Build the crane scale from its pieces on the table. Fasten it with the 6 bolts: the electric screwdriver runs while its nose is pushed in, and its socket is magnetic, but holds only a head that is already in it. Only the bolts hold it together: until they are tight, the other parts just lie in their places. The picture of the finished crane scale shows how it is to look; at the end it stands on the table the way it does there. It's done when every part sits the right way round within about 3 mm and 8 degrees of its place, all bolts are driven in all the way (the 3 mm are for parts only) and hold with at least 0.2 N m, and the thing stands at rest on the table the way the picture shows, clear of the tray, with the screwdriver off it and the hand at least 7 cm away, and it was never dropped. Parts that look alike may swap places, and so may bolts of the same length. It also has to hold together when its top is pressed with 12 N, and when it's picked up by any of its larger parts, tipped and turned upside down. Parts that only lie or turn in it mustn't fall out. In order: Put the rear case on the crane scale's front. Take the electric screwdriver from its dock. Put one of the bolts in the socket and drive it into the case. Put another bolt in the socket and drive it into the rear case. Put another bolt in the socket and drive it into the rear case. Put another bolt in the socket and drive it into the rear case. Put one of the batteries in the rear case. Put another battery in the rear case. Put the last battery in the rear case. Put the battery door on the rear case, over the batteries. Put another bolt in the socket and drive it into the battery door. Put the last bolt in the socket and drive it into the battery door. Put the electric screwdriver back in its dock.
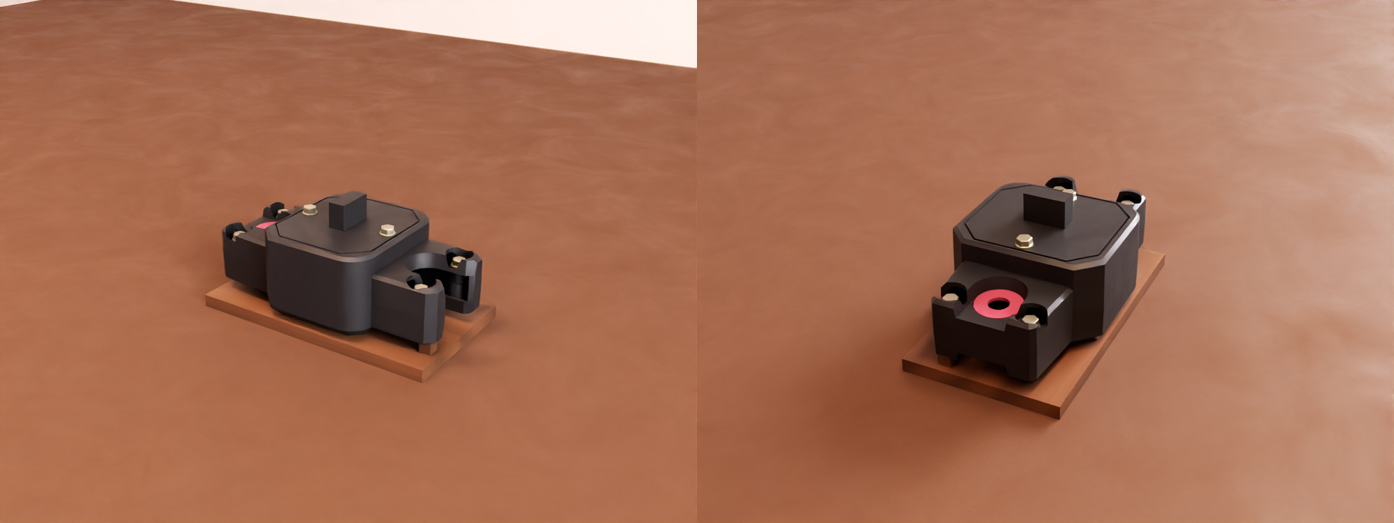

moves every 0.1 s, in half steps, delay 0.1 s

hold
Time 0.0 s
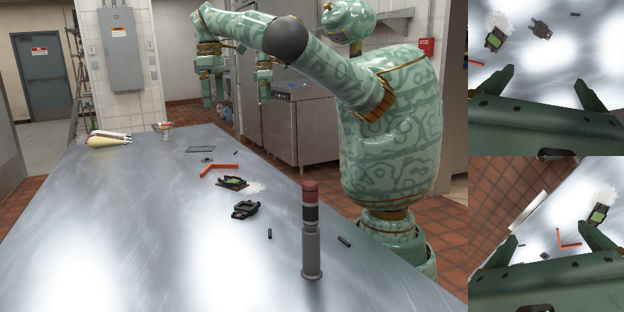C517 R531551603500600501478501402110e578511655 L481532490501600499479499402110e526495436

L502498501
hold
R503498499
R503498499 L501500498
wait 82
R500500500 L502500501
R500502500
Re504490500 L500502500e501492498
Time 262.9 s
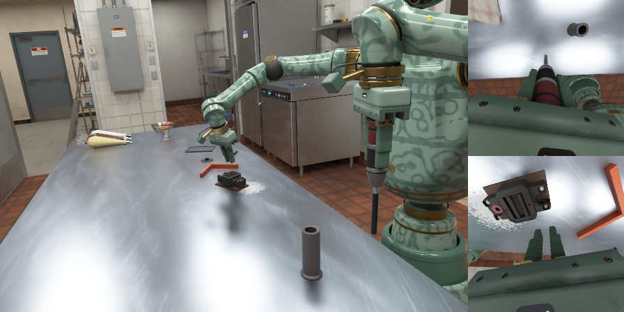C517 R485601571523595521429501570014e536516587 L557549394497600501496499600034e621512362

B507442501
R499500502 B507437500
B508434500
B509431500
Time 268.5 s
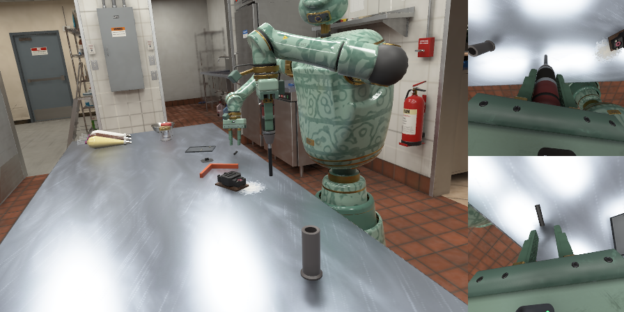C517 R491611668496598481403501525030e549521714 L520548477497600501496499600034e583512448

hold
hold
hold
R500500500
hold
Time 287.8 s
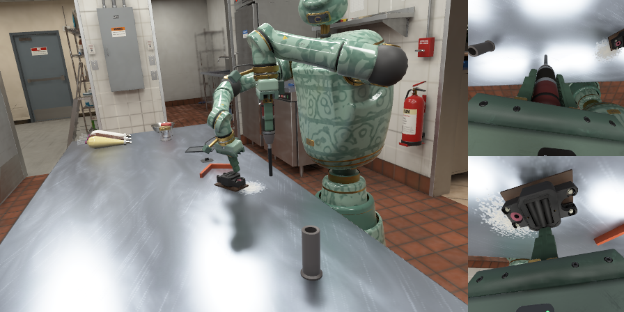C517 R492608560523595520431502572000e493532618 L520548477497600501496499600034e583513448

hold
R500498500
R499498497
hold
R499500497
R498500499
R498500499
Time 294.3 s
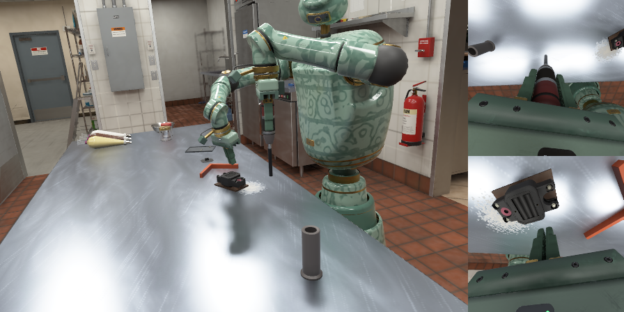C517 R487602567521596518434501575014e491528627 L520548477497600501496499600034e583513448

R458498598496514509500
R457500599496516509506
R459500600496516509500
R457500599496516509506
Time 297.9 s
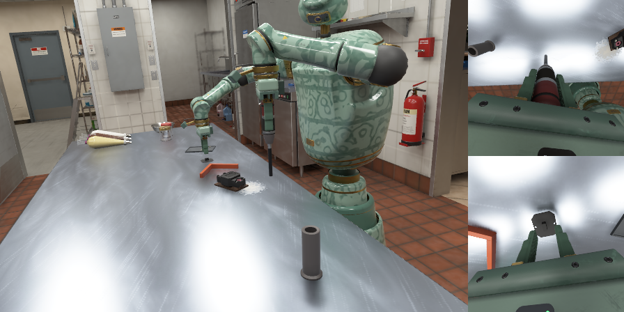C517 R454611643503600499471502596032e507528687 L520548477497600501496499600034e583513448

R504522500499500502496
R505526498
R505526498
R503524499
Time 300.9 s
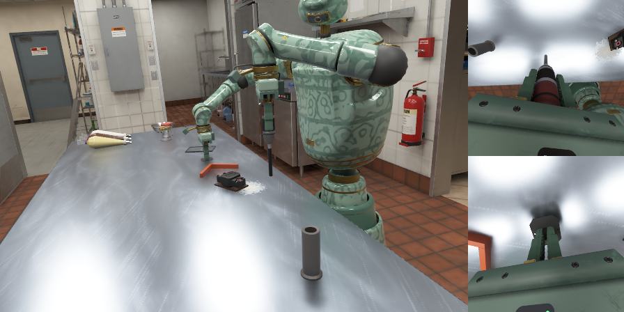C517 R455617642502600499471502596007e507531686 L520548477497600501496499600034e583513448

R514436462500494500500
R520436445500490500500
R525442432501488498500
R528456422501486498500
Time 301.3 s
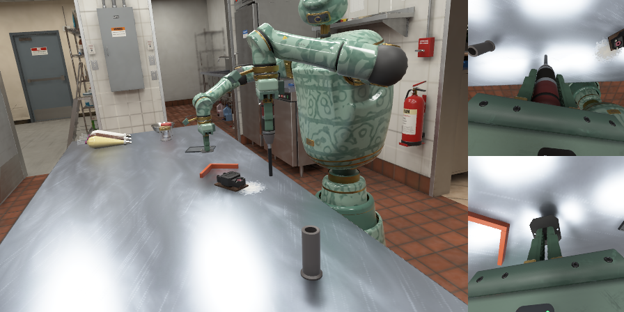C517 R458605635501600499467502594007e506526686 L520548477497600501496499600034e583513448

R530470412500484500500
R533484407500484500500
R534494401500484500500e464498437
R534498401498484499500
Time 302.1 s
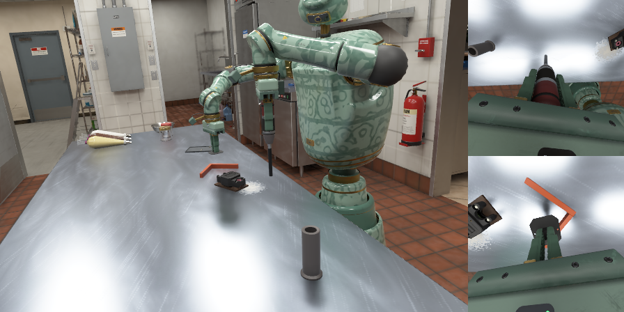C517 R471598596502600500447501585007e493525663 L520548477497600501496499600034e583513448

R536498402498482499500
R535498403497484501500
R533498402497484501500
R530504408499484502500
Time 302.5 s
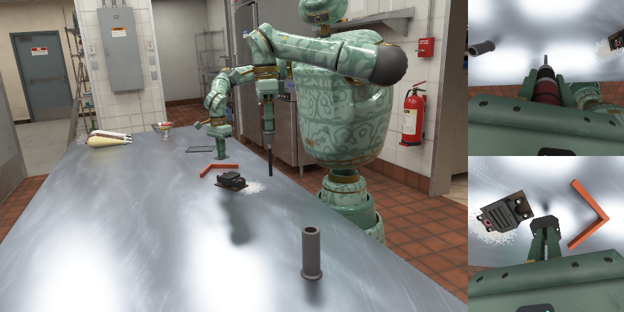C517 R478598575503600500437501577007e490526645 L520548477497600501496499600034e583513448

R528512416500486500500
R524520434500488500500
R518524455
R510524476497496501500
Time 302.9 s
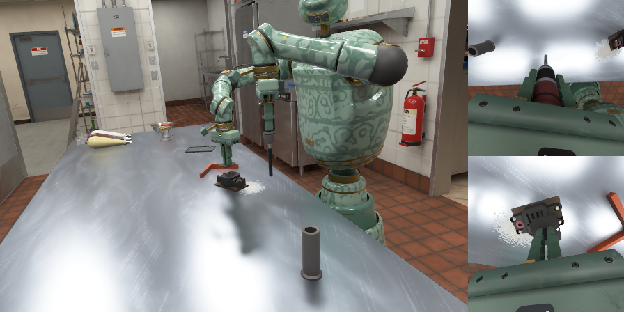C517 R484600557503600501429501570007e491528628 L520548477497600501496499600034e583513448

R504520491
R501512498
hold
R502500501
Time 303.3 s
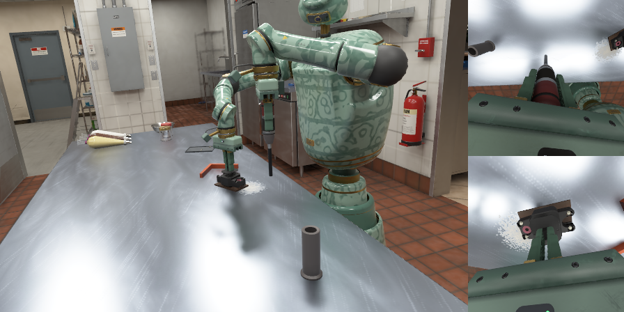C517 R485605554502600500428502569007e492531625 L520548477497600501496499600034e583513448

hold
hold
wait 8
R502500501498500499500
R502502501493500492500
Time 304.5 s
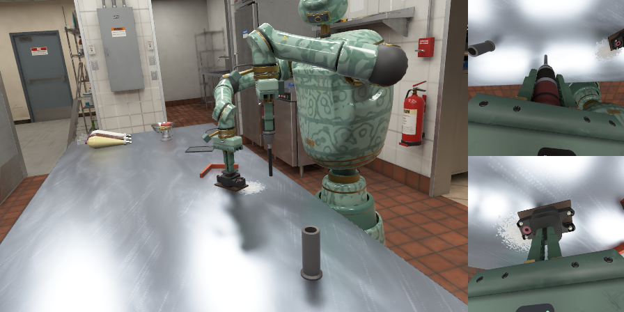C517 R485605554502600500428502569007e492531625 L520548477497600501496499600034e583513448

R503506499486500484500
R504508497482500482500
R503508499485500486500
R503506499
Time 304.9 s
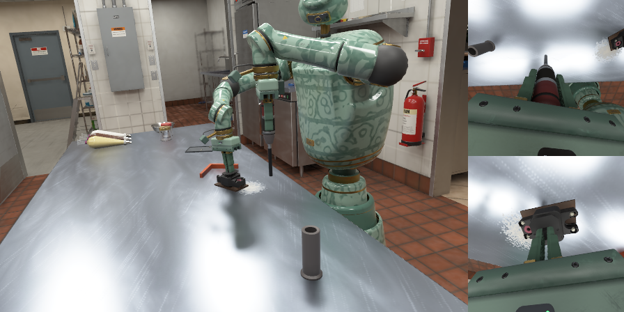C517 R485606553511599492428514568007e492535629 L520548477497600501496499600034e583513448

R500506500497500496500
R501504503
R497500505
R496500507501500503500
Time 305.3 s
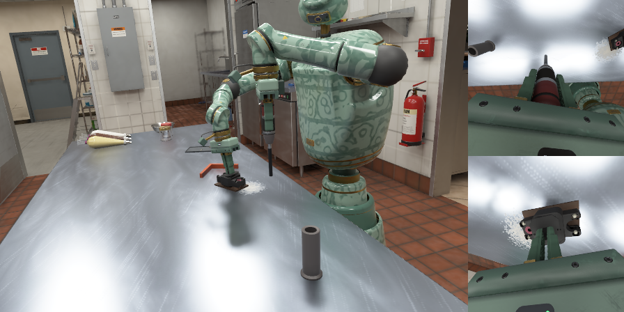C517 R485608553515598489429519568007e492537631 L520548477497600501496499600034e583513448

R497500505503500504500
R499502502507500508500
R500502500511500510500
R502502501512500513500
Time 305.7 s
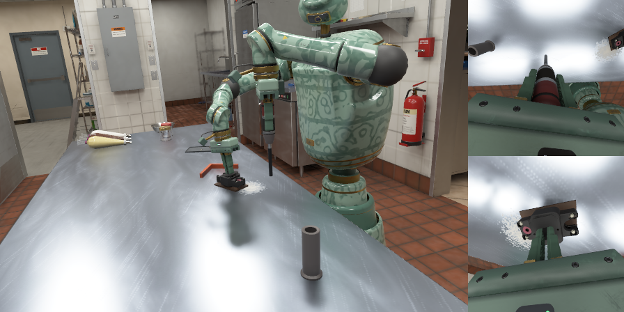C517 R485608554512599491429515568007e492536630 L520548477497600501496499600034e583513448

R501502503510500512500
R500502500509500509500
R500502500506500505500
R500500500504500504500
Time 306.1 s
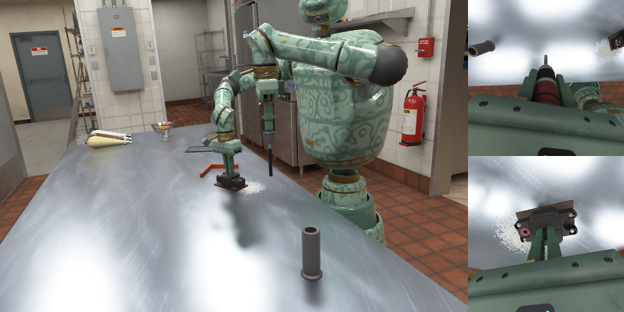C517 R485609554505600499428504569007e492534626 L520548477497600501496499600034e583513448

R502500501503500504500
hold
hold
hold
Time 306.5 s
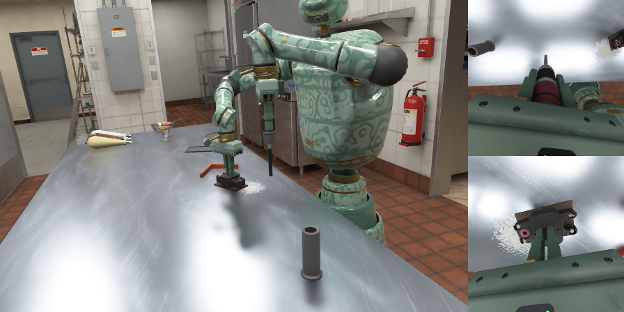C517 R485609554502600501428501569007e492534624 L520548477497600501496499600034e583513448

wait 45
R501500503500500500515
L500498509500496500500
L496498521500492500500
R500492500 L491498540500482500500
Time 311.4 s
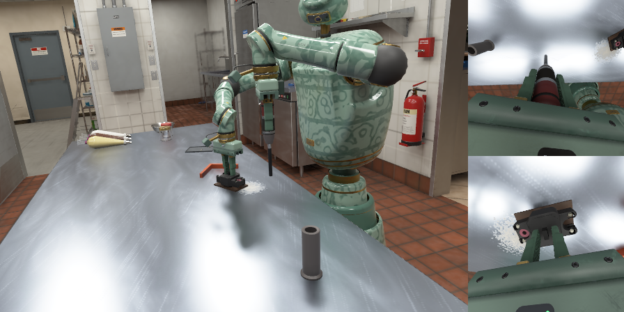C517 R485609554502600501428501569022e492534625 L520549478497600501494499600034e583513448

R500484500 L488496561500472500500
R498476508 L481496582500464500500
R498470521500498500500 L479496597500458500500
R492470543503496499500 L475498604500454500500
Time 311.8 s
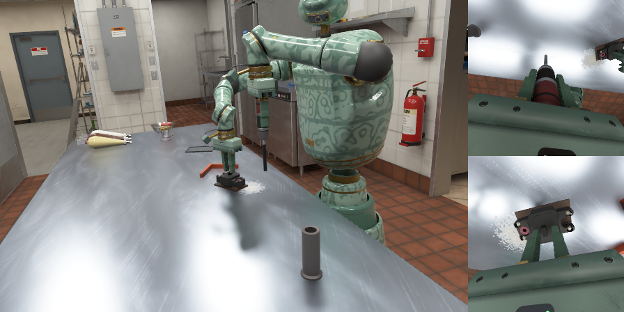C517 R485606555502600501428501569022e492532625 L516549492498600500473499596034e576510450

R488476565503494499500 L475498604500452500500
R484488586503492499500 L475500604500452500500
R480494599505490498500 L477498605500452500500
R479498606505490498500 L477496605502452501500
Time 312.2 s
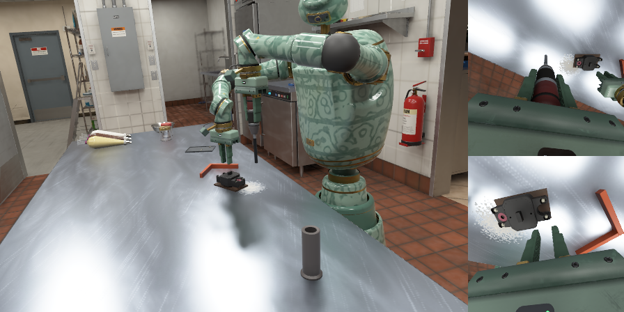C517 R482602570503600502424500565022e490527637 L510549514498600499442500581034e561504459

R480500608505490498503 L477496605501452503500
R481502609505490498500 L475498604499452502500
R480500608506490496500 L475498604500452500500
R479498610506490496496 L475498604502452501500
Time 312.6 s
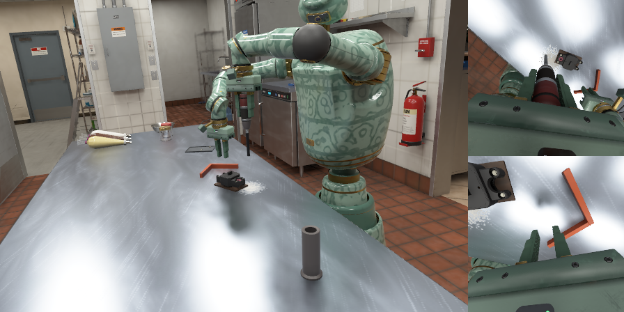C517 R477602592503600506420499560025e491524656 L504549536498600497417500556034e547497472

R480500608505490498495 L478498603502452501500
R480498608504490497500 L478498603501452503500
R479498610504490497500 L477498605501452503500
R480498608505490498500 L479498597502458501500
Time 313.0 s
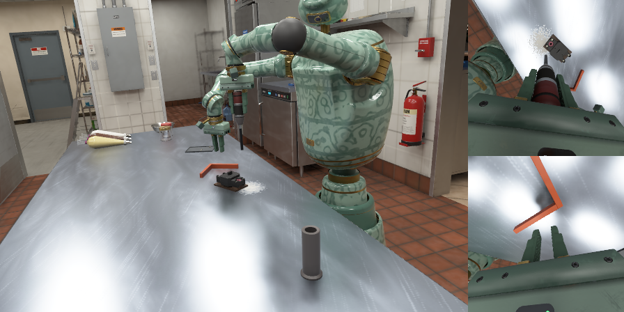C517 R472602617505599509415500553020e499521676 L498550559499600497402499521034e535490496

R481500609505490498500 L480498584502462501500
R480498608505490498500 L485498562502470501500
R479498606506490496503 L491496540499480502500
R479496606506490496500 L496496521500490500500
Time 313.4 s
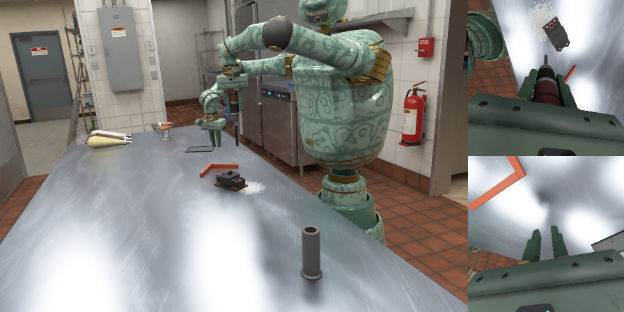C517 R469602637506599512412500547020e505519686 L494550572499600497400499500034e532489508

R481498605505490498495
R481498606505490498500 L502496501502500501500
R480498608505490498500
R480498608505490498500 L500496500
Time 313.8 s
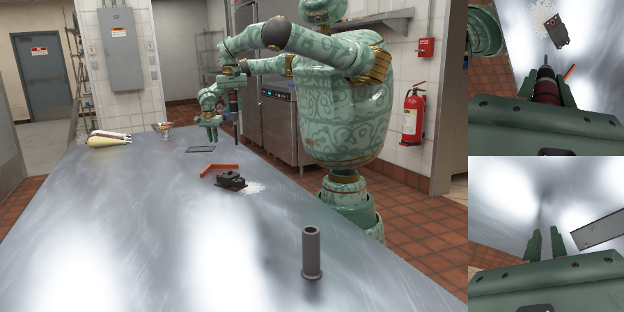C517 R464602659507599516408500540018e513518695 L494550574499600497400499497034e532488510

R481500606505490498500 L500498500
R481504606506490496500e518496513
R481510605504492496500
R481522600504492497500
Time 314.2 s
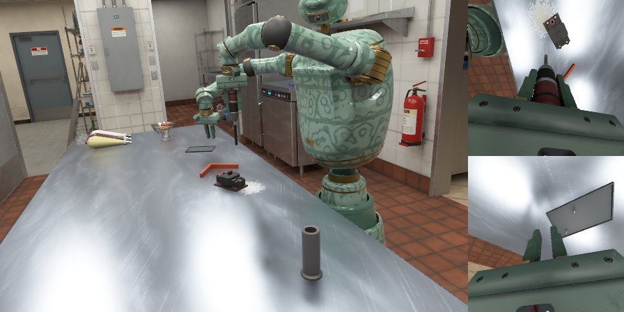C517 R460602681508598519406501534018e519518700 L494550574499600497400499497034e532488510

R484536590505492498500
R486542569504492500500
R489544548
R495536529502498501500
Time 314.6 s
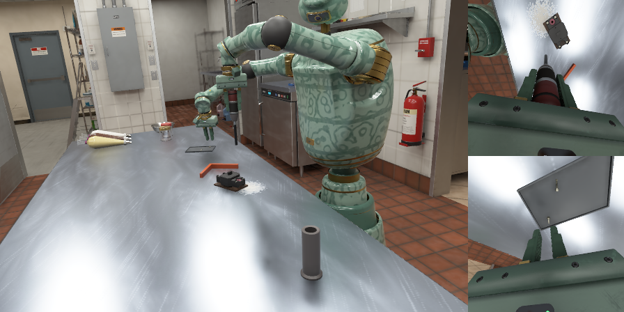C517 R457610699509597521404502529018e518520699 L494550574499600497400499497034e532488510

R497526510
R500514500
hold
hold
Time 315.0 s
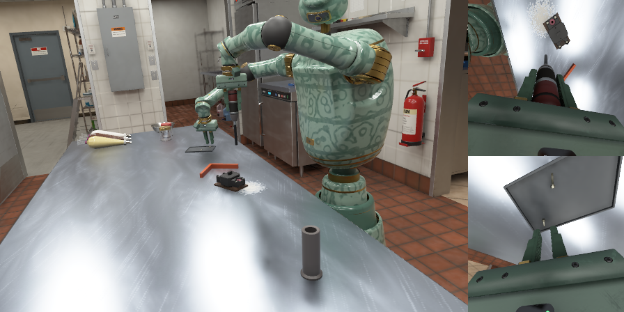C517 R457615701509597522404502528018e516523697 L494550574499600497400499497034e532488510

R500498500
hold
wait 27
R503504499500500500497
R503510499500502500507
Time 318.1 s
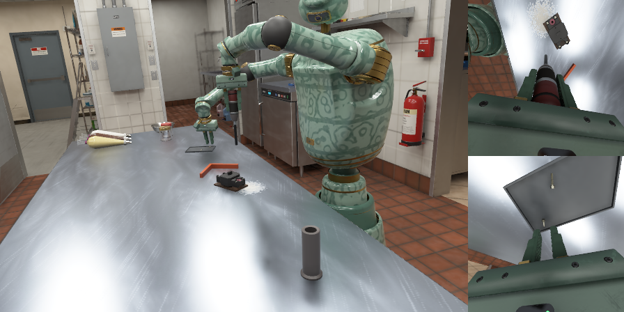C517 R456615701508597522404502528018e516523697 L494550574499600497400499497034e532488510

R502516496
R501516498500502500500
R501514498
R503510499
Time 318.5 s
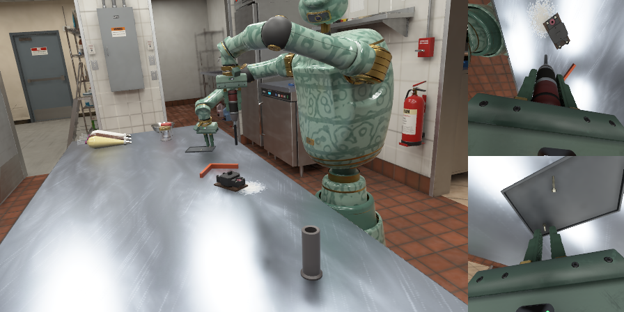C517 R457619701509597522404502530015e515525696 L494550574499600497400499497034e532488510

R502504501500500500503
R502502501
R499502502500500500483
hold
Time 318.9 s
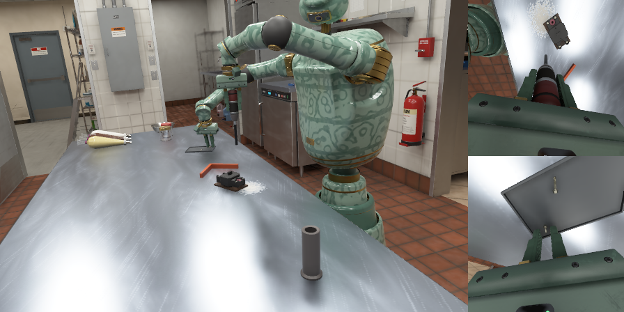C517 R457619700509597522404502530013e515525696 L494550574499600497400499497034e532488510

hold
hold
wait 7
R502500501
R502500501500500500514
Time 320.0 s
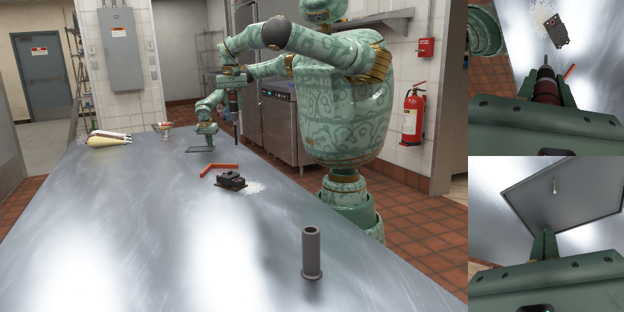C517 R457619701509597522404502530002e515525696 L494550574499600497400499497034e532488510

R502498501500500500511
hold
hold
R500498500500500500503
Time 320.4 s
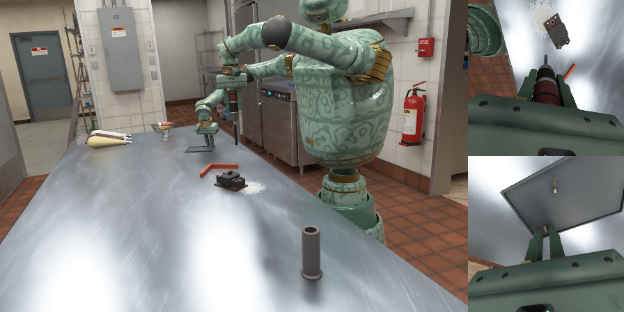C517 R457619701509597522405502530012e515525696 L494550574499600497400499497034e532488510

R500490500
R500484500
R502478501
R503482499
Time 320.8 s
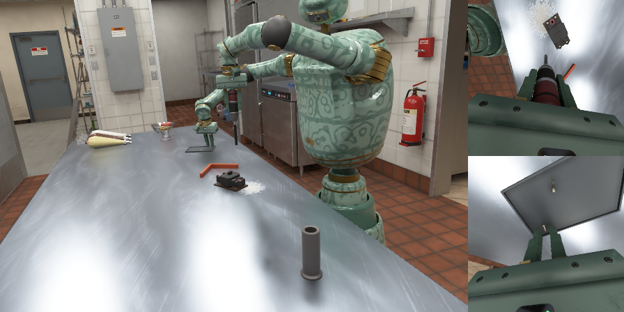C517 R456618701509597522404502530015e515525696 L494550574499600497400499497034e532488510

R501488498
R500496500500500500505
hold
R503500499500500500497
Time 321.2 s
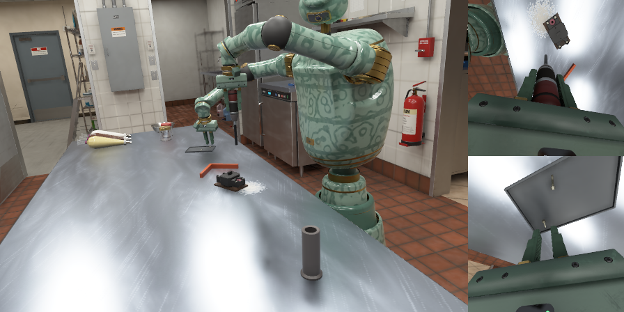C517 R457615701509597522405502530020e516524697 L494550574499600497400499497034e532488510

hold
hold
R500498500
hold
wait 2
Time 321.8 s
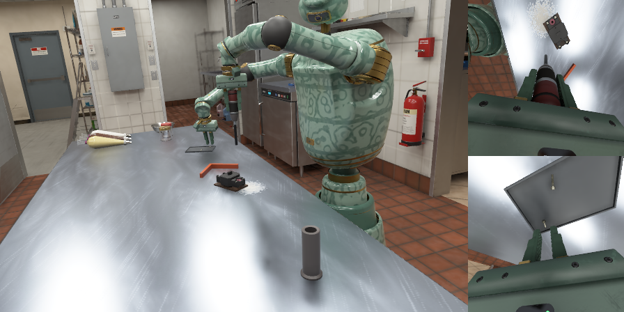C517 R457615701509597522405502530017e516524697 L494550574499600497400499497034e532488510

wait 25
R502500501500500500497
R502504501500488500500
R502510501500474500506
R500514500499472502500
R500516500499480502500
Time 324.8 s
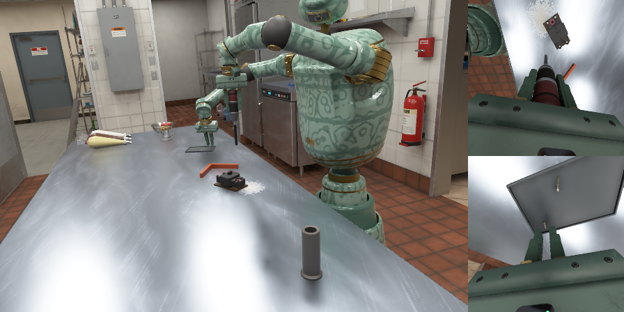C517 R457617700507597523402502518013e517524697 L494550574499600497400499497034e532488510

R502514501500490500500
R502510501
R500504500500498500500
hold
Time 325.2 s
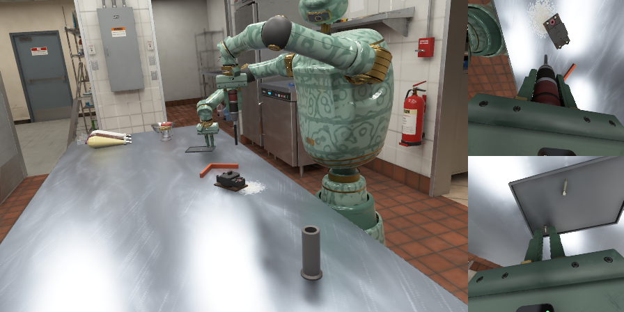C517 R457619700505597523401502512013e517525697 L494550574499600497400499497034e532488510

hold
R500502500500500500487
hold
hold
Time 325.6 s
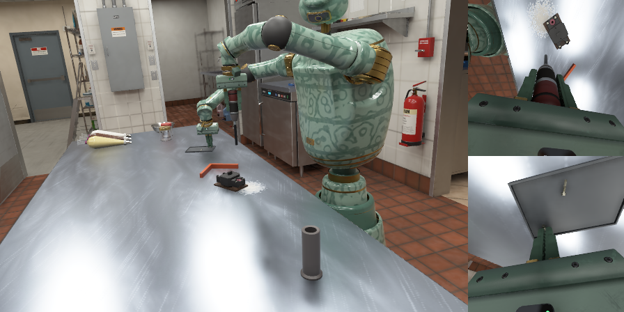C517 R457619700505597523401502511002e517525697 L494550574499600497400499497034e532488510

hold
hold
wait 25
R502496501
R503488499
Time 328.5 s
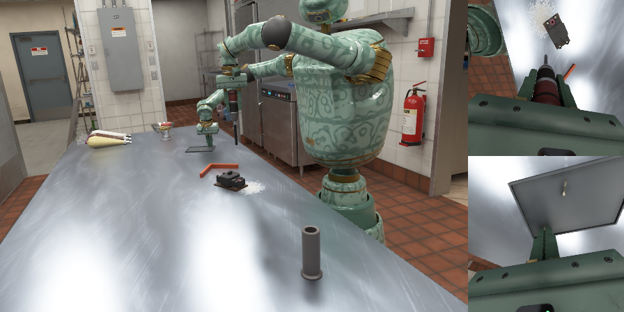C517 R457619700505597523401502511002e517525697 L494550574499600497400499497034e532488510

R504472493498500499500
R507456481496498496500
R511446461490494488500
R516442441484490483500
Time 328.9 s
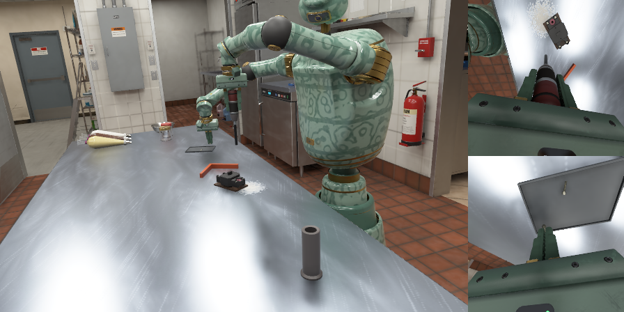C517 R458613698506598521401504509002e518523699 L494550574499600497400499497034e532488510

R521448421479486479500e493476496
R527458406474482476500
R528470394469482473500
R529480387465480471500
